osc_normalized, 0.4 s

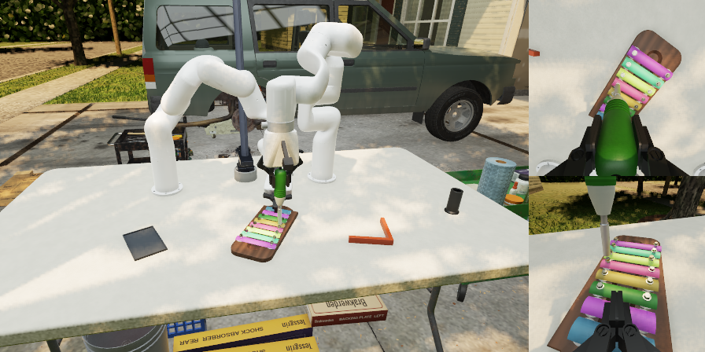R 342 67 805, 90 -27 -33, -29 -96 0, 0. L 453 52 958, 1 1 -100, 0 -100 -1, 35. Camera 1308 -144 1360, -90 16 -41, 17 99 0

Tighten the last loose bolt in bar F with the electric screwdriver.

[0.000, 0.000, 0.000, 0.000, 0.000, 0.000, 1.00, -0.006, 0.001, -0.041, 0.000, 0.000, 0.000, 1.00]
